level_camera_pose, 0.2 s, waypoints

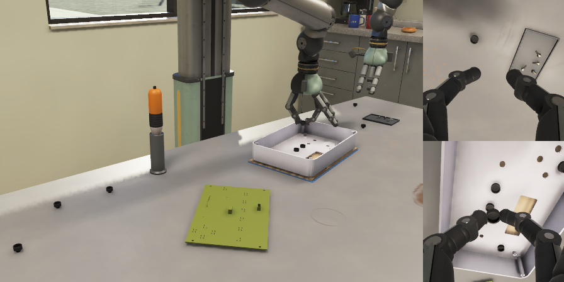R 284 408 1270, 0 100 0, 94 0 -34, 13, tips 0 -17 144, 23 91 138, 0 14 146, -23 96 135. L 580 372 1533, 0 100 0, 53 0 85, 29, tips 0 24 145, 23 -102 130, 0 -22 147, -23 -102 129. Base. Camera 514, 0 35 94, 100 -1 0
R571602568500600500594500466013t500500500i500500500m500500500r500500500 L645593633500600500553500585029t500500500i500500500m500500500r500500500 B500500500

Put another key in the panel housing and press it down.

R578602575501600500591500459000t500503499i500500499m500496498 Lt500499500i500498498
